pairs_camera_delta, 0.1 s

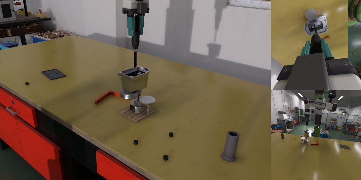R 1 -230 1020, -1 90 43, -77 26 -58, 33. Base. Camera 1346, 2 -90 -43

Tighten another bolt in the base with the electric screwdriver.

position x=-27 y=+7 z=-18 rotation rx=+0.0 ry=-3.4 rz=-1.0 grip=-32
